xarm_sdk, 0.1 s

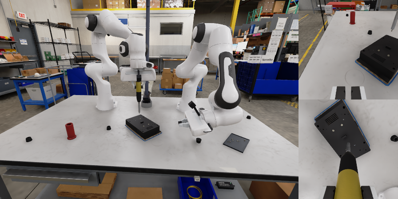R 390 -16 285, 2 1 -100, 17 -99 -1, 30. L 548 219 137, 0 -98 -22, -100 0 0, 7. Camera 1169 94 487, -94 -6 -34, -6 100 1
right.set_servo_cartesian([389.9, -15.6, 285.5, -179.7, -0.9, 9.9])
right.set_gripper_position(319)
left.set_servo_cartesian([547.8, 219.1, 136.9, 179.8, -77.2, -89.7])
left.set_gripper_position(74)

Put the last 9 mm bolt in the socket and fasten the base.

right.set_servo_cartesian([370.0, -36.8, 256.5, -180.1, -0.6, 9.8])
right.set_gripper_position(0)
left.set_servo_cartesian([547.9, 219.0, 137.0, 179.7, -77.2, -89.7])
left.set_gripper_position(90)
